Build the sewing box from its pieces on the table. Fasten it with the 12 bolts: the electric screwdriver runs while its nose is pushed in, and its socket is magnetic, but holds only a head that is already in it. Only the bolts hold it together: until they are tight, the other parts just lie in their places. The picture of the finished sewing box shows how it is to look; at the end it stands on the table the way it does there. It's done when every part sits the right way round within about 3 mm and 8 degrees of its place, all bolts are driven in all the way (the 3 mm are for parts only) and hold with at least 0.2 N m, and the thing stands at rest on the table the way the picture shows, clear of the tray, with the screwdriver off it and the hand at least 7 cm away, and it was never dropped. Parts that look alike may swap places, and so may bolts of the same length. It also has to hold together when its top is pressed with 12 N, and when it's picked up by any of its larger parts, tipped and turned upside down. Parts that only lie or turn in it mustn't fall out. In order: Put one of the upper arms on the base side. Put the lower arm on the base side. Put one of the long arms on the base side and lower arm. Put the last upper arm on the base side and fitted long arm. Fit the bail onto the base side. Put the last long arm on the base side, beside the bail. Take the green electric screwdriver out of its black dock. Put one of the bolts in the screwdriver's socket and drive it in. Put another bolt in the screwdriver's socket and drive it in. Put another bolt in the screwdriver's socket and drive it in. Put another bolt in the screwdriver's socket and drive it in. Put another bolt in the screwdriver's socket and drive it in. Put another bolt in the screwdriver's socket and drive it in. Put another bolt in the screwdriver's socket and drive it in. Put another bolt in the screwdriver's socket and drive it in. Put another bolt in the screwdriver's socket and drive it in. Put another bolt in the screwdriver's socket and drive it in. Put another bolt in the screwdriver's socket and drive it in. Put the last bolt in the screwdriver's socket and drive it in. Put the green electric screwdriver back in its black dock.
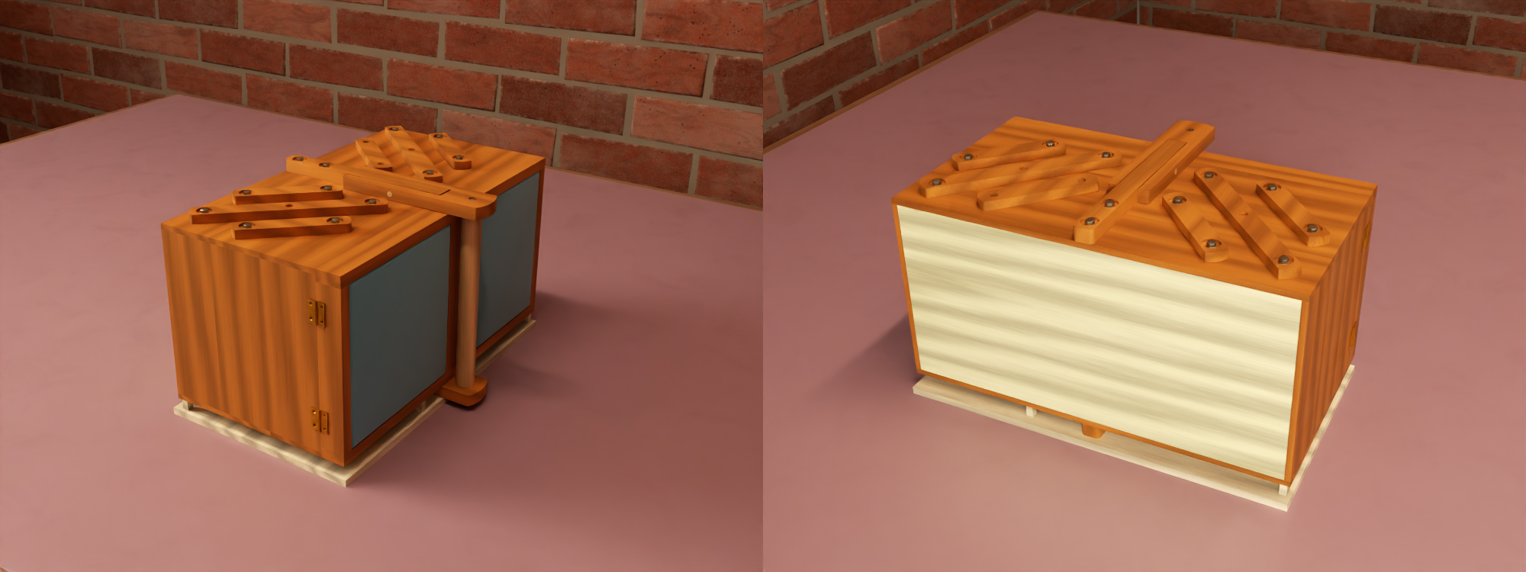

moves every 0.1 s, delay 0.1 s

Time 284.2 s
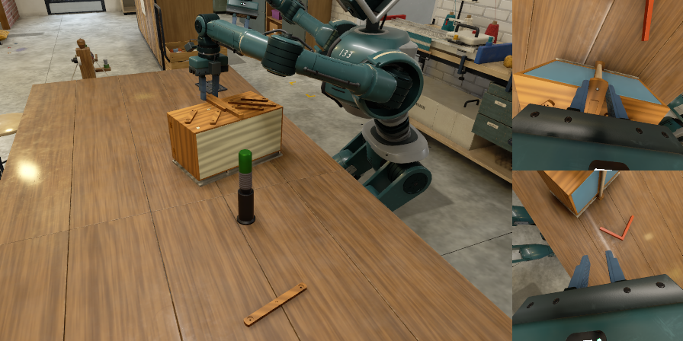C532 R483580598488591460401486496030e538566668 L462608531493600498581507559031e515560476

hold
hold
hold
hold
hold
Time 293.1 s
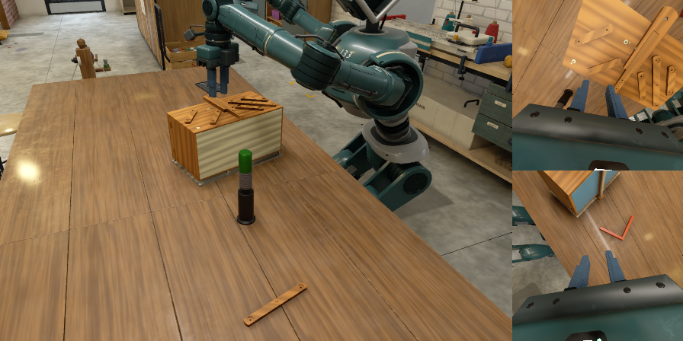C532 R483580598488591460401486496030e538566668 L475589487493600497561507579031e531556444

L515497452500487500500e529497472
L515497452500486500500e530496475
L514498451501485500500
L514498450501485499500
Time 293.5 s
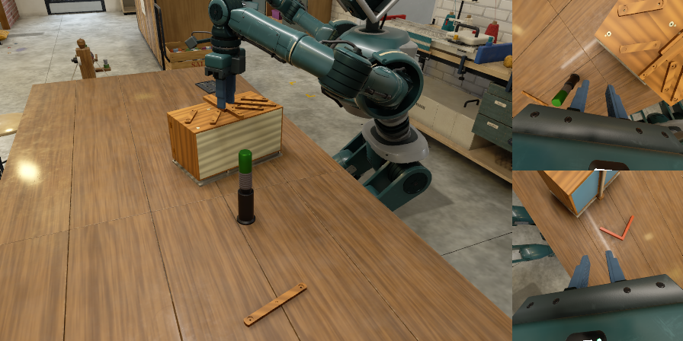C532 R483580598488591460401486496030e538566668 L481588466494600497544505590031e543556431

L515499448500485499500
L515500448500485500500
L516501449500485500500
L516500449500484499500
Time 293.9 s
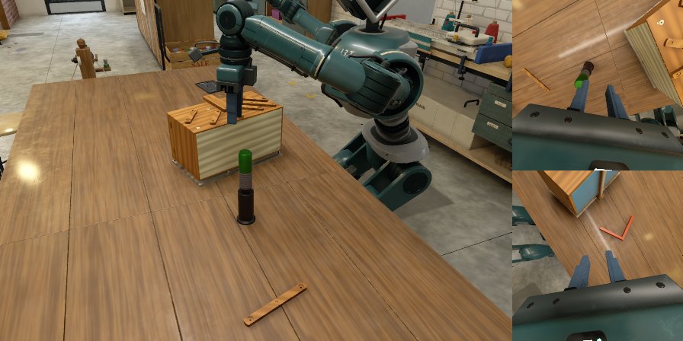C532 R483580598488591460401486496030e538566668 L490588440495600497519504598031e557561420

L515502449500484499500e522506489
L514506451500485500500
L514511452500485500500
L513516453500485500500
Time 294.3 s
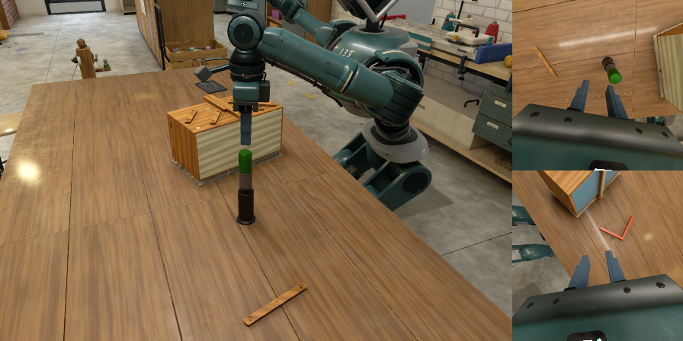C532 R483580598488591460401486496030e538566668 L496589421496600497498503600031e564564417

L513522456500485499500
L512527458500486499500
L510531461500486500500
L510535463500487500500
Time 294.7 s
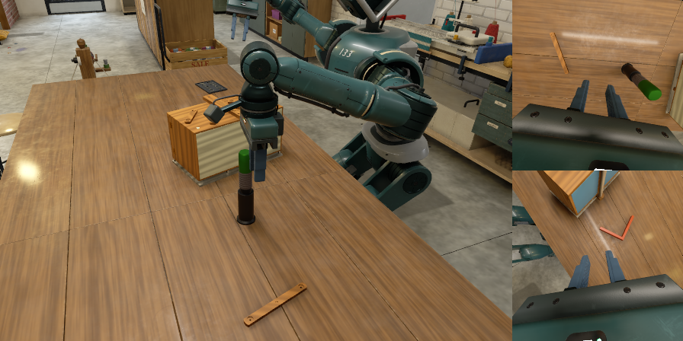C532 R483580598488591460401486496030e538566668 L502600402498600497476502597031e571570414

L509538467500487500500
L508540469500487500500
L508541470500488500500
L508542470500489500500
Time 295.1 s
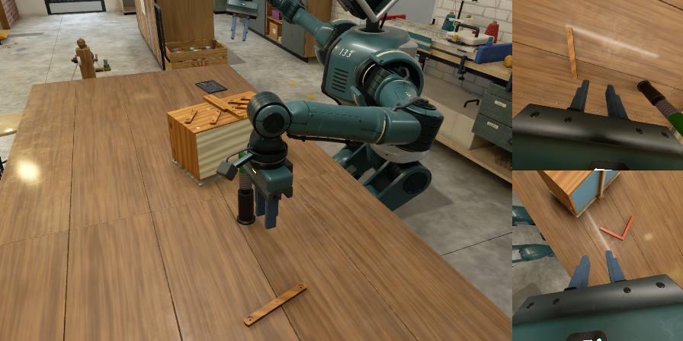C532 R483580598488591460401486496030e538566668 L506617387499600497458502591031e575575412

L509541470500490500500
L509539471500491500500
L508535474500493500500
L505530478499495500500
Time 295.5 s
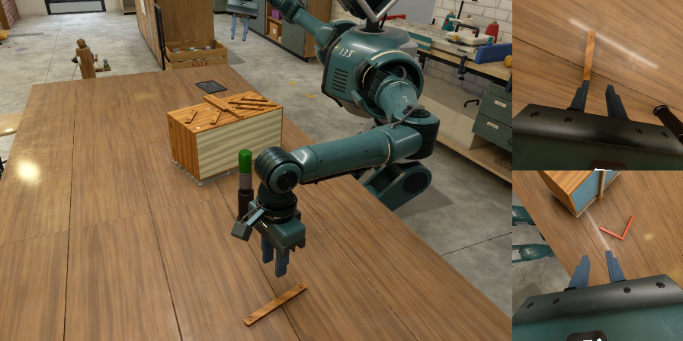C532 R483580598488591460401486496030e538566668 L510635375500600498445502583031e575579412

L504521484499496500500
L503512491
L501505496
hold
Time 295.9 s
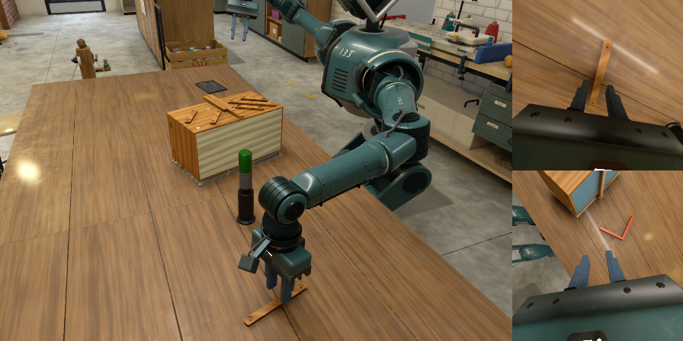C532 R483580598488591460401486496030e538566668 L512643369500600497441502581031e572582412

hold
hold
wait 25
L500502500500500500495
L500505501
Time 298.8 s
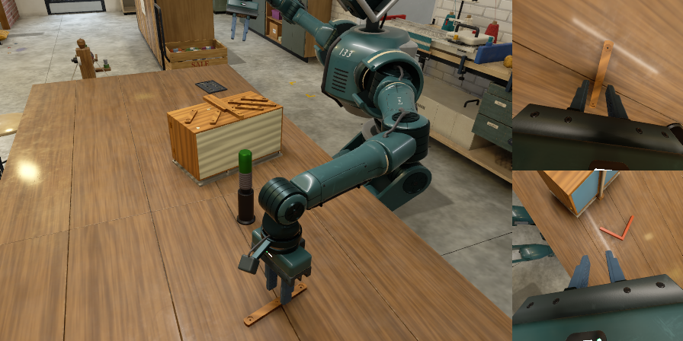C532 R483580598488591460401486496030e538566668 L512643369500600497441502581030e572582412

L499510501
L499514500
L498515500
L499512501
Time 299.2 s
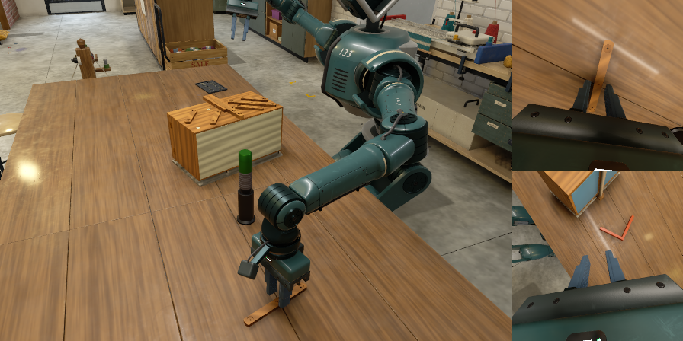C532 R483580598488591460401486496030e538566668 L511648369500600497441502581026e571583413

L499508501
hold
hold
L500499500500499501474
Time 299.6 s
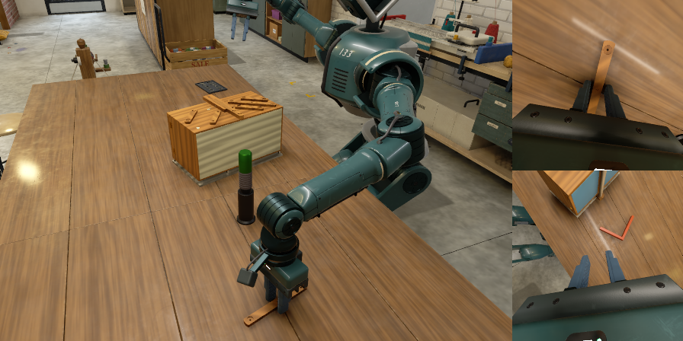C532 R483580598488591460401486496030e538566668 L511650369500600497441502581026e570584413

hold
L500500500500500500500
hold
hold
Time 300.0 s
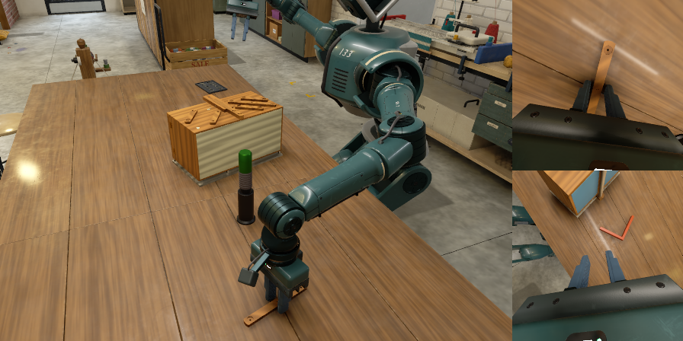C532 R483580598488591460401486496030e538566668 L511650369499600497440502580026e571584412

hold
hold
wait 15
L500497500
L500493500
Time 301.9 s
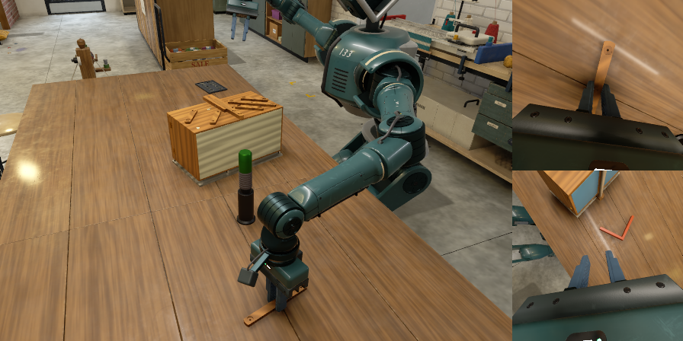C532 R483580598488591460401486496030e538566668 L511650369500600497440502580015e571584413

L499484501
L498474503
L495468506499501499500
L491468510496502499500
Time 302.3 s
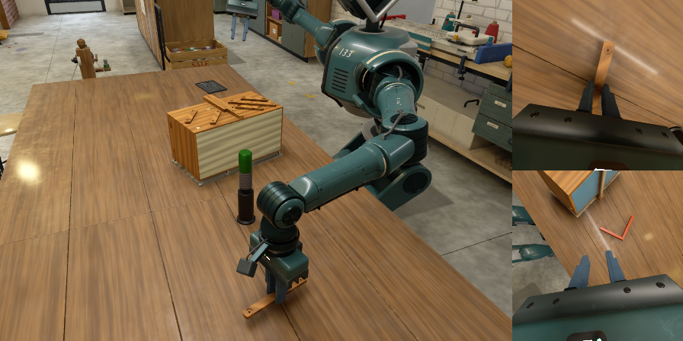C532 R483580598488591460401486496030e538566668 L510643370499600497441502580015e572582412

L486467514493504498500e500487501
Re500501500 L484463516489506497500
L481460518486508496500e493486503
Re499503499 L481459517483509495500
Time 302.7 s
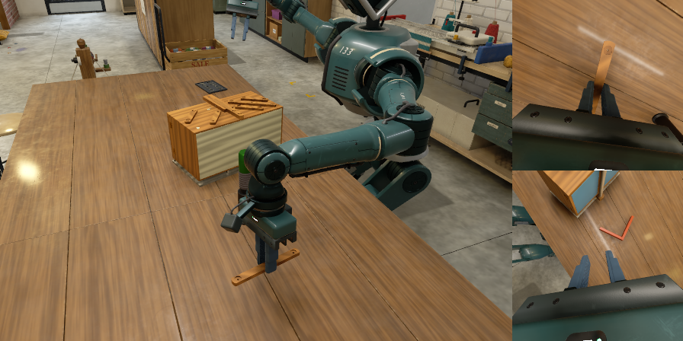C532 R483580598488591460401486496030e539566668 L504626376502599484447515583015e571577413

L480457518482510494500e485481507
L481461518481510492500
L479461520481510492500
L478465522481510491500
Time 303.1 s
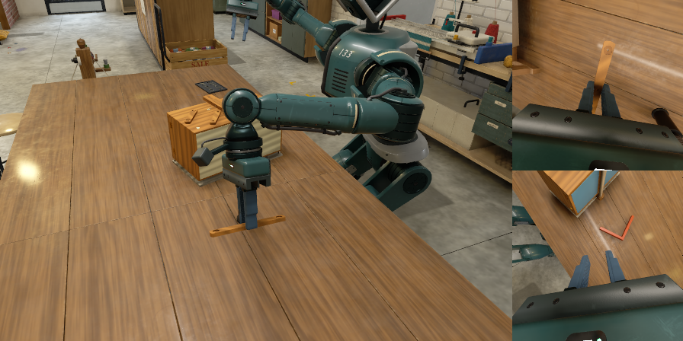C532 R483580598488591460401486496030e538566668 L495607384507590456463543582015e563569416

L475466524481510490500
L474467527481509490500
L473471529482508490500
L472475530484506490500
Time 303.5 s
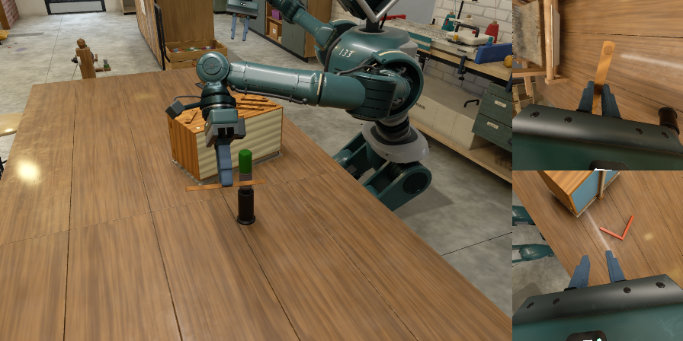C532 R483580598488591460401486496030e538566668 L485594394510575434480566572015e552563422

L472481530487505492500
L475486528490504494500
L481491521493503495500
L487495513
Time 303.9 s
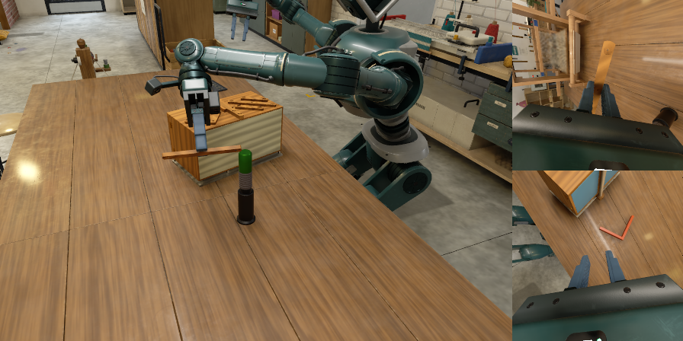C532 R483580598488591460401486496030e538566668 L472584409513557419495582557015e536558437

L493497507499501499500
hold
hold
hold
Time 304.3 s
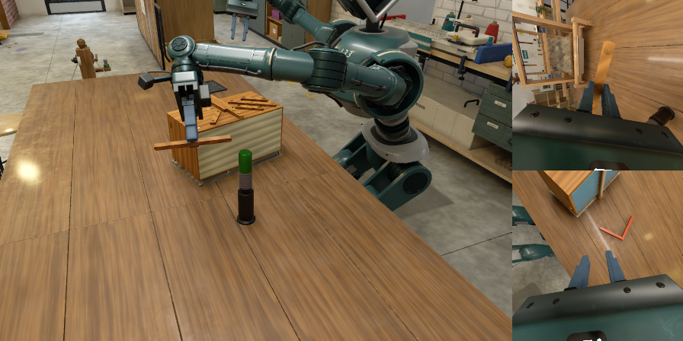C532 R483580598488591460401486496030e538566668 L469583411513555418498583555015e534557439

hold
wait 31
L500500501
L499500505500499501500
L498501511501498503500e498496506
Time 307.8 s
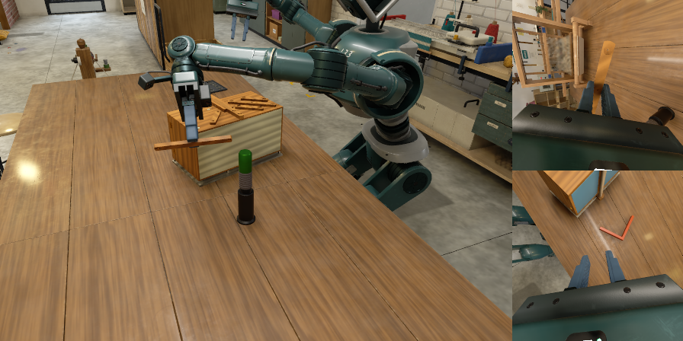C532 R483580598488591460401486496030e538566668 L469583412513555418497583556015e534557439

L498504520504496506500e498492508
L498506530506493510500e497488510
L498508540510489514500e496489512
L497509547513486518500e496490513
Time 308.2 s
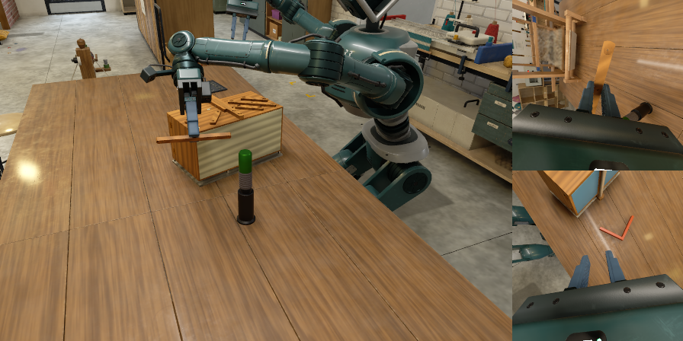C532 R483580598488591460401486496030e538566668 L469585422513562423483578560015e533554442

L496510549515482520500e496490513
L495510549516479520500e496492512
L496510549517477519500
L497509549517477518500e499495507
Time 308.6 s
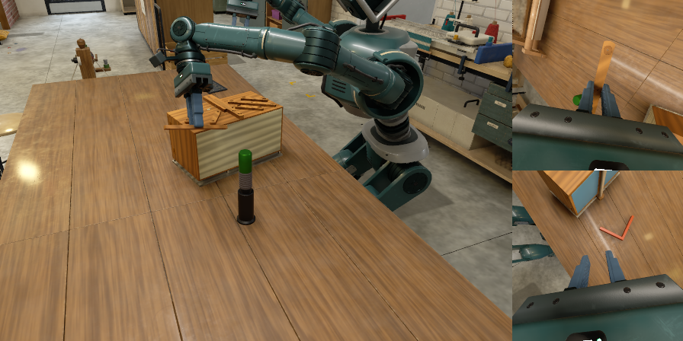C532 R483580598488591460401486496030e538566668 L467590446510583446440549564015e531550448

L497508548517476516500
L496507549518474514500
L496508551518474512500
L497509552518474510500
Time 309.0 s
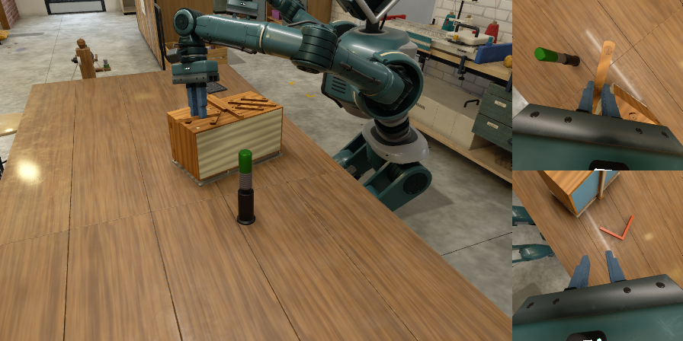C532 R483580598488591460401486496030e538567668 L466594468506596472412518544015e530550451

L497508552517476508500e496502504
L496508549515479506500
L497507540511484503500
L498507530507490501500
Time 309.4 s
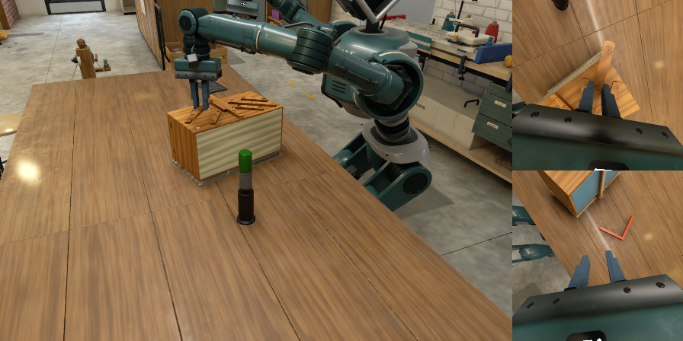C532 R483580598488591460401486496030e538566668 L465597487502600493402503518015e528551452

L498510523504495501500
L499515517
L499516510
L500512503
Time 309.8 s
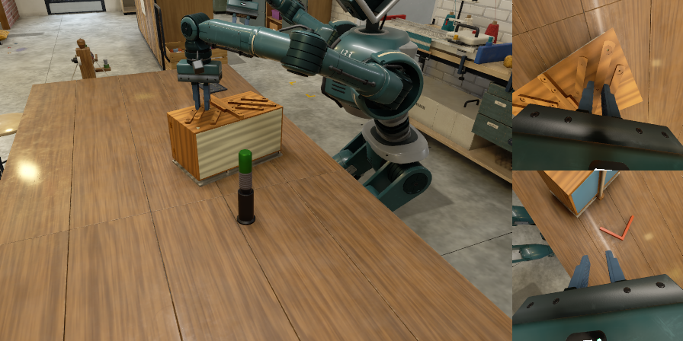C532 R483580598488591460401486496030e538566668 L464603496501600498401502512015e525553455

L500506499
L500502499
hold
hold
hold
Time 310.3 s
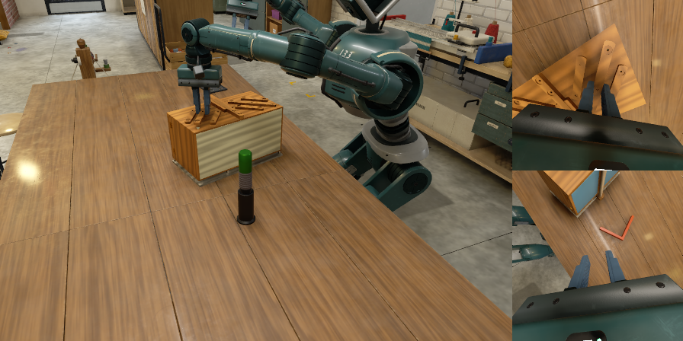C532 R483580598488591460401486496030e538566668 L464605496501600498401502512015e525554455

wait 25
L500501500
L500502499
L500504499
L500504499
L500504499
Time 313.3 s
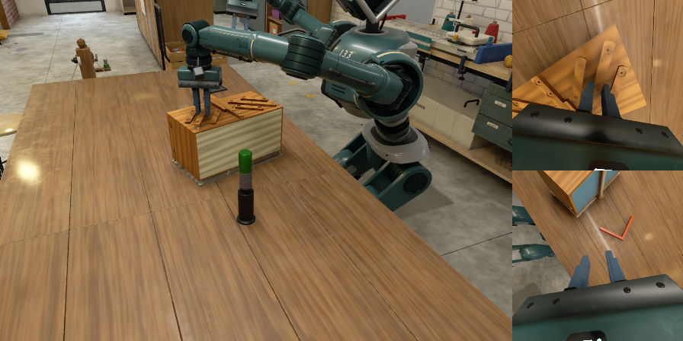C532 R483580598488591460401486496030e538566668 L464606496501600498401502512015e525554454

L500505499
L500505499
L500505499
L500504499
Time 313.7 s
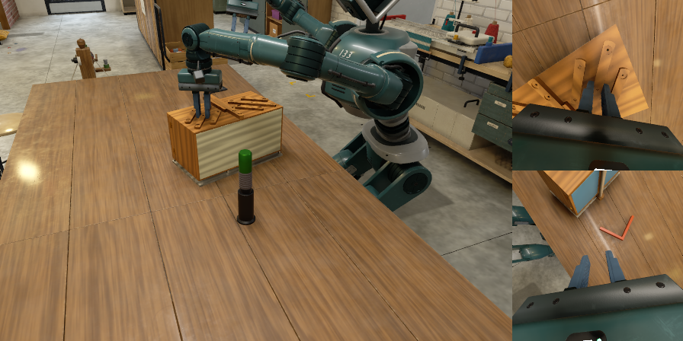C532 R483580598488591460401486496030e538566668 L464608496501600498401502512015e525555454

L500500500
hold
hold
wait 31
L500500499500500500514
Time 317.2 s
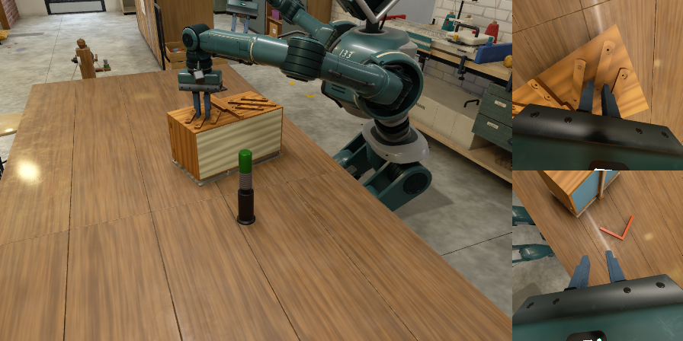C532 R483580598488591460401486496030e538566668 L464608496501600498401502512015e525555454

L500500499499500500508
hold
hold
hold
